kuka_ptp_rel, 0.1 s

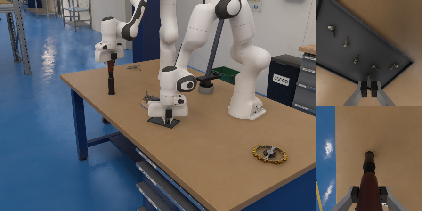R joints -25 3 32 138 -3 39 -93, 547 -296 190, 0 0 -100, -98 -22 0, 35. L joints 11 24 2 144 -3 11 75, 498 257 23, 0 0 -100, -87 50 0, 7. Camera 1313 1358 713, -52 -76 -40, -83 56 2

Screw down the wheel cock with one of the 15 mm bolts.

R: GRIP(0.0)
L: PTP_REL {A1 0.02, A2 0.29, A3 -0.02, A4 -0.09, A5 0.03, A6 -0.17, A7 0.04}
L: GRIP(8.4)
